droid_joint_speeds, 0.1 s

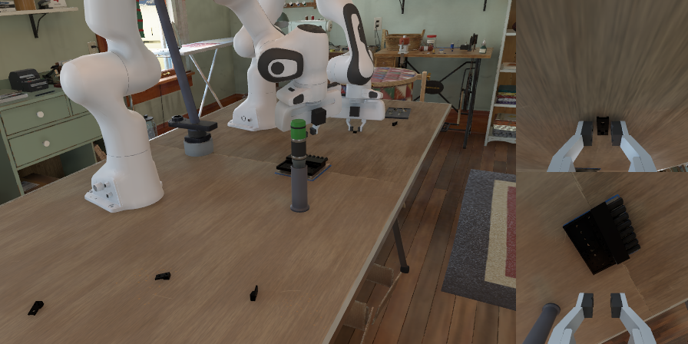R joints -7 13 43 140 4 29 -117, 438 -51 896, -10 16 -98, 52 85 9, 19. L joints 2 21 -2 151 62 15 36, 436 392 776, 2 -21 -98, 99 11 0, 20. Camera 875 -1063 1251, -47 79 -39, 87 49 -6

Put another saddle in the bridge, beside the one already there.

[0.00, 0.00, 0.00, 0.00, 0.00, 0.00, 0.00, 0.77, 0.00, 0.00, 0.00, 0.00, 0.00, 0.00, 0.00, 0.89]
